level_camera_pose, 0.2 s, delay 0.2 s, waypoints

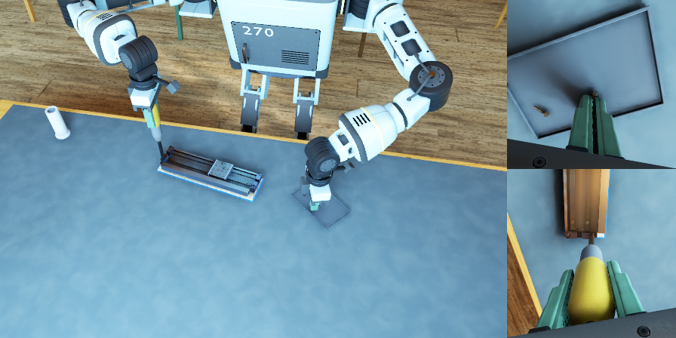R -284 817 877, -1 100 0, -12 0 -99, 34. L 162 998 710, 0 100 -1, 9 -1 -100, 2. Base. Camera 1013, -1 76 65, 100 1 0
R429704469499600500488500401034 L540750427500600499509499400002 B500500500

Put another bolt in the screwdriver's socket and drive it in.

R429699469499600499487499401000 L540746428495600499498499400000 B500499500
